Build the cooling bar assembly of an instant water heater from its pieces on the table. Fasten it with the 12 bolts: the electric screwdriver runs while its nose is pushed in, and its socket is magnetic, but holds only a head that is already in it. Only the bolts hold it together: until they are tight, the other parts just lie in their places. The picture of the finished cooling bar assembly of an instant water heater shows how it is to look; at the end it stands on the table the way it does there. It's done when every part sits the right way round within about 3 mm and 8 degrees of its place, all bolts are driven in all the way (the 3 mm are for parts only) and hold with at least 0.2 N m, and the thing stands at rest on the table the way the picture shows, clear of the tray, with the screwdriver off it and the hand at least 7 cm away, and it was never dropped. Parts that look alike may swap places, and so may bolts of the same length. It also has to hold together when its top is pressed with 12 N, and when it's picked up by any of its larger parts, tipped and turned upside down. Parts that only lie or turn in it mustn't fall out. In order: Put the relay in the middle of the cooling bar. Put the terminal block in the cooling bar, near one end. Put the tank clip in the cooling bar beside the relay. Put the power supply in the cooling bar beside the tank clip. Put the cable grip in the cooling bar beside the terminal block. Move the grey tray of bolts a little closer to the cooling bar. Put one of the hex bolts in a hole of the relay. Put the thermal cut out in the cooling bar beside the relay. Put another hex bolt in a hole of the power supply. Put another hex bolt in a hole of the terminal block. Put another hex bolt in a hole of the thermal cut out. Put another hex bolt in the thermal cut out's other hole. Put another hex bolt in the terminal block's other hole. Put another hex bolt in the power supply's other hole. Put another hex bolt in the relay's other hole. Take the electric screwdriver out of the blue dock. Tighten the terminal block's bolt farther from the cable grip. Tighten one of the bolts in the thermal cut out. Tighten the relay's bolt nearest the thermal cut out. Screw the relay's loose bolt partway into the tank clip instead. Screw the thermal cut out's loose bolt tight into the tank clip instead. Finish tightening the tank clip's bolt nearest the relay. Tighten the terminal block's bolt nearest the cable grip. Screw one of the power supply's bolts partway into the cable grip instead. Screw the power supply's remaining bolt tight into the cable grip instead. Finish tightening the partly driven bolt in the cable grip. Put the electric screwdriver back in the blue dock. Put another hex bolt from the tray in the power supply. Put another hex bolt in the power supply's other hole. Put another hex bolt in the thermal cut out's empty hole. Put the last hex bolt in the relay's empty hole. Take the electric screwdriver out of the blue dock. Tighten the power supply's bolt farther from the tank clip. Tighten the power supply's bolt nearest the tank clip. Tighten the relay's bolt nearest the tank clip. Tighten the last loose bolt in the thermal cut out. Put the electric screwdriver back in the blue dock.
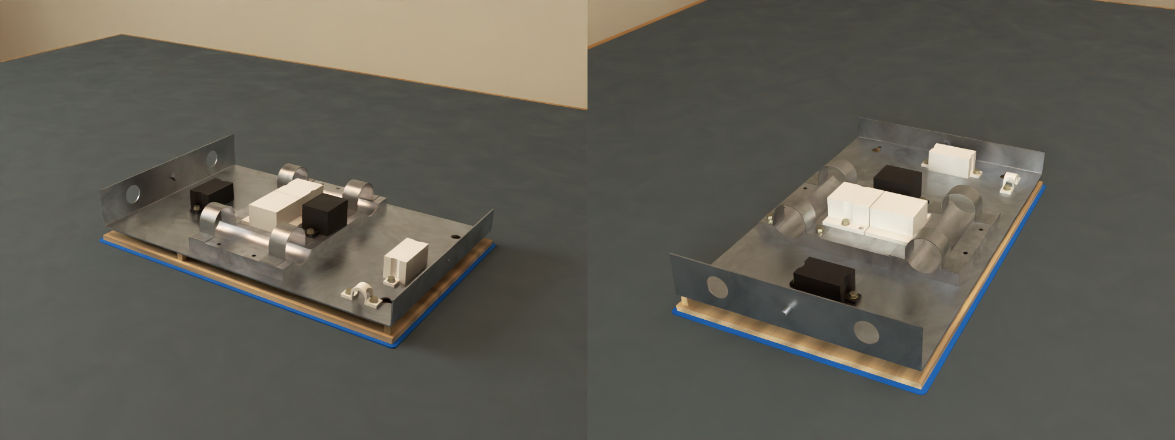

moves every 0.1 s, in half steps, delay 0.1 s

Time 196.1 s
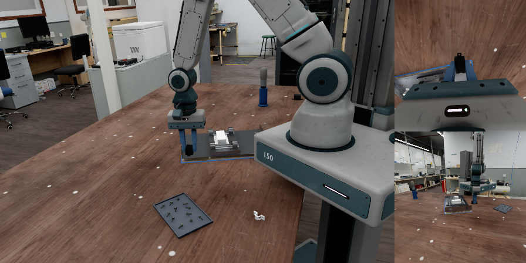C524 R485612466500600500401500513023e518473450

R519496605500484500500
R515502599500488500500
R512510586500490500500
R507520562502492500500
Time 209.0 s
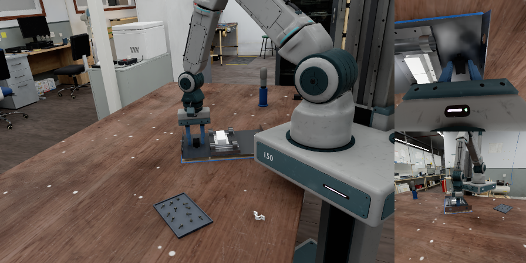C524 R489622494500600501400500499033e521484472

hold
R500482500
R500462502
R500446502
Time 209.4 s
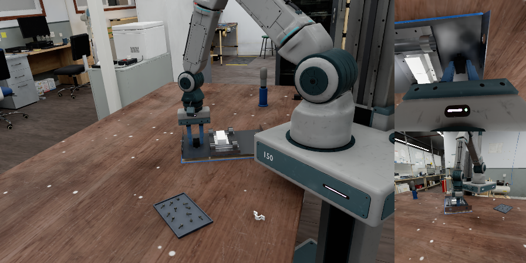C524 R489620494500600501400500499029e522483472

R502440500
R502438500
R502440500
R500452500
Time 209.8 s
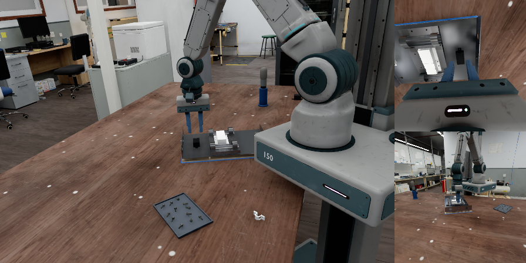C524 R489608494500600501400500499029e529475467

R500468500
R498484500
hold
hold
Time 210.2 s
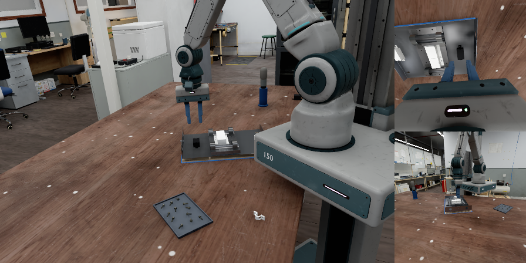C524 R489601494500600501400500499029e533471464

R500500500
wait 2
B500500498
R504500506 B498500490
R513500515500504500500 B495500475
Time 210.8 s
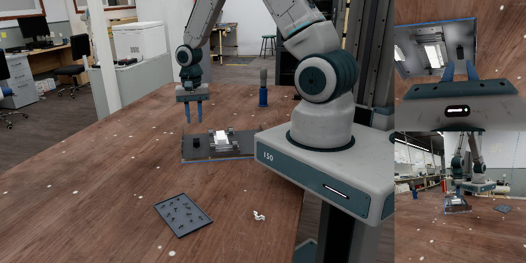C524 R489600494500600501400500499029e533471464

R523500531498510500500 B493500458
R532500541498514500500 B491500444
R534500540500514500500 B489501434
R531500531500510500500 B487501428
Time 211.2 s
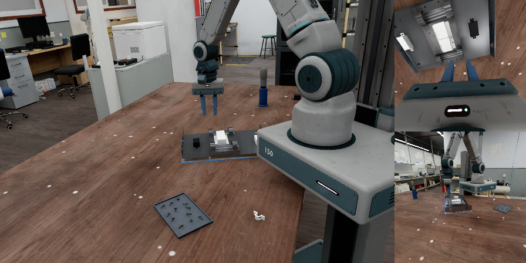C524 R507601513500600500402500519029e542472473

R525500521500508500500 B487501426
R515500511 B487501428
B488501433
R494500494500498500500 B490501441
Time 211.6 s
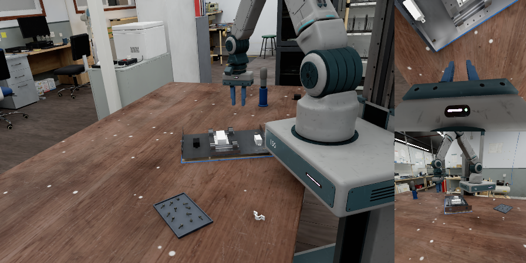C524 R536600533500600500410500544029e559472484

R481500489500496500500 B492501453
R467500484502492500500 B494500468
R459500480502488500500 B497500484
R451498476500486500500 B497500500
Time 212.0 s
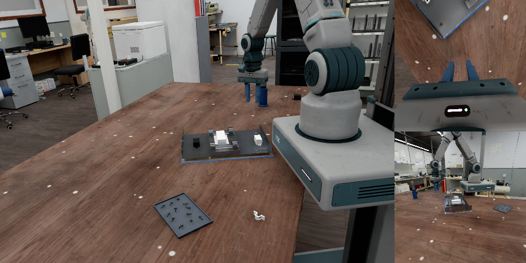C524 R548601538500600501414500551029e569472488

R447500473500486500500 B491500516
R449500470500486500500 B482500533
R452498468500484500500 B474499549
R452498466500484500500 B467498561
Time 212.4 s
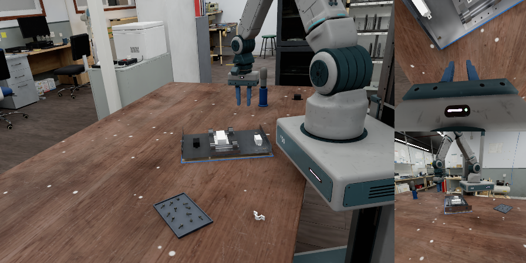C524 R537600529500600501407500537029e566471486

R458500466500486500500 B462498569
R473500473500490500500 B460497572
R485500483500494500500 B459497574
R491500488 B460497571
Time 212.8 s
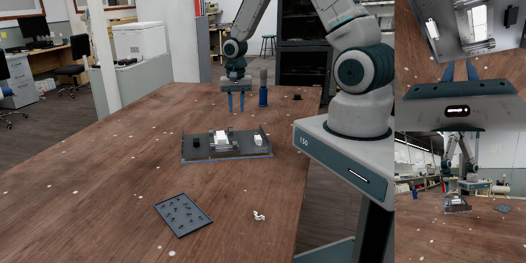C524 R528600510500600501400500508029e568471479

R500500500 B464498563
R507500514500504500500 B470498554
R511502525500508500500 B476499541
R518502533498510500500 B485499526
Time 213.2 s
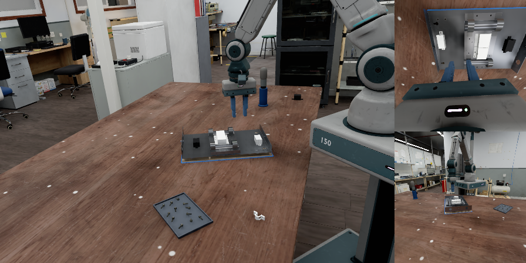C524 R530600500500600501400500491029e575471475

R524500543498512500500 B494500510
R524500543500512500500
R520500535502510500500
R515498523500506500500
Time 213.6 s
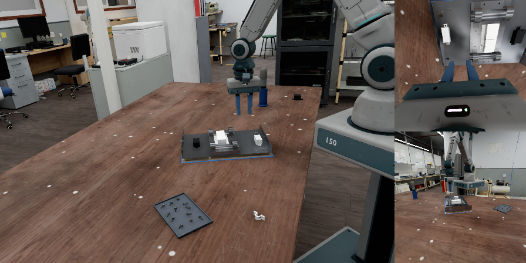C524 R535601507500600500400500497029e580471478

R509500512500504500500
hold
hold
hold
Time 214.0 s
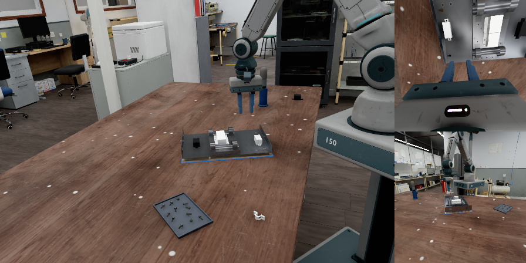C524 R537601509500600500400500499029e581471480

hold
hold
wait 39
R498484498500502500500
R496466494500506500500
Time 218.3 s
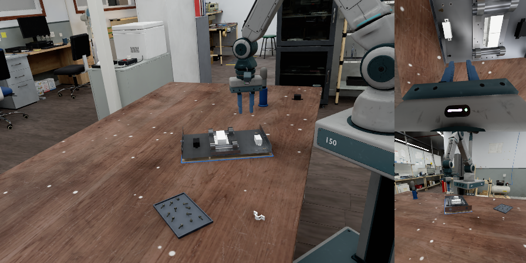C524 R537601509500600500400500499029e581471480

R487460485500518500500
R479468475498530502500
R473484469498536502500
R474496467498538500503
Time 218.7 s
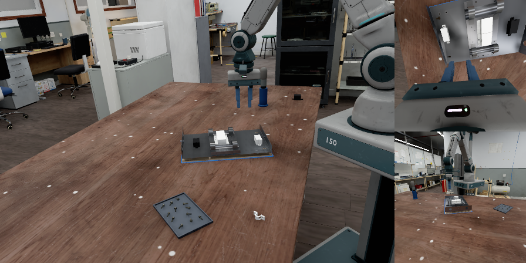C524 R534594506499600500401499512029e582468475

R472504467498540500500
R473506469500540500495
R472506467500538502500
R472506465498538502500
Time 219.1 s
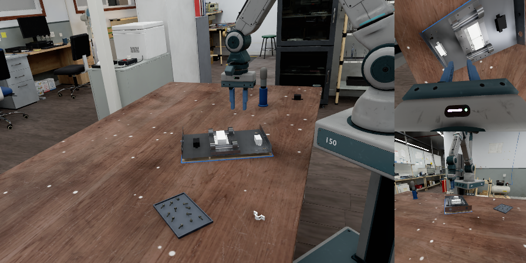C524 R528594499499600499408499540027e578468470

R474506465498540500500
R474506467498540500500
R476506465498538500500
R480504465500538500500
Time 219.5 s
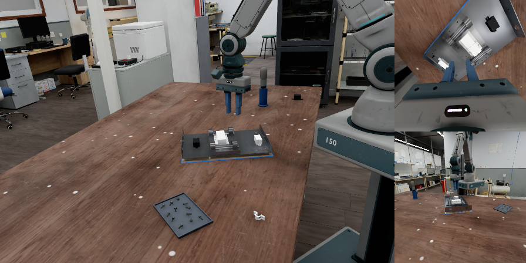C524 R523595492498600499424499564027e574469466

R482504465500540500500
R484504465500540500500
R486504465500538500500
R486504465500538500500
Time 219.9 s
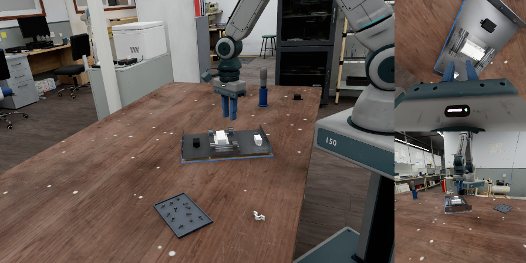C524 R519596485498600499445499584027e570469460

R488502465500540500500
R490502462500538500500
R492502462500538500500
R494502462502540500500
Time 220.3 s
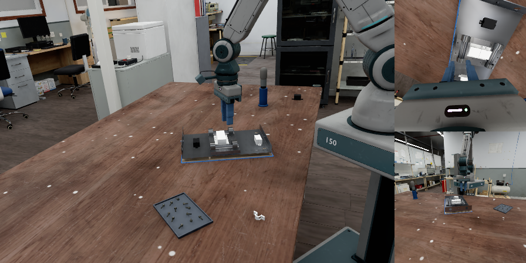C524 R516597477498600500471499596027e568469454

R494502462502540500500
R496502462502538500500
R496502464502538498500
R494500464502540498500
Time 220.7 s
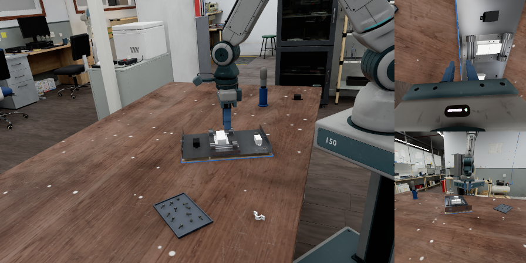C524 R515597469498600502500498600027e566469446

R494498462502540500500
R496498462502538502500
R496500462502538502500
R496500462502538500500
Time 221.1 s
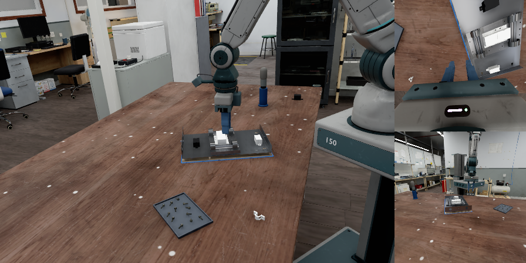C524 R514597461499600504529497596027e565469438

R496502462502538500500
R494500462502540500500
R494502464502540502500
R492502464502538502500
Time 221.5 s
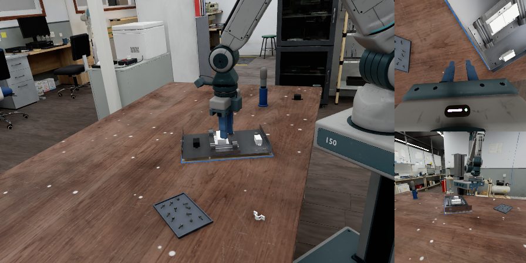C524 R514597453500600505555495583027e565470430

R496502462504538502500
R496500462504540502500
R498500462502540502500
R496500464502538502500
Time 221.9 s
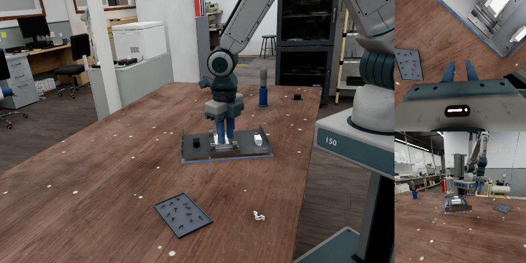C524 R512597445501600508577494564027e565471421

R496502462502538502500
R496502460504540502500
R496502460504540502500
R496502462504538504500
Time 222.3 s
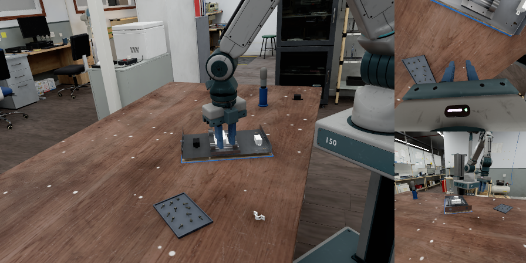C524 R512598437502600510592495539027e565473413

R498502464502538504500
R500502464502538502500
R500504462504538502500
R500508458504538502500
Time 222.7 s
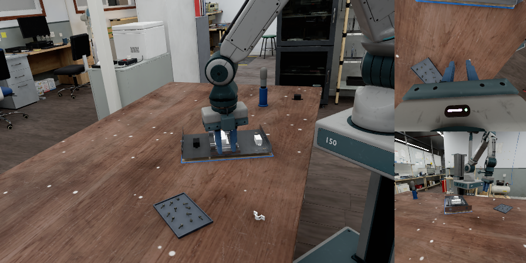C524 R511598429503599511599496511027e567475404

R502508456502540504500
R506510456502540504500
R510512453502538502500
R514516451504538500500
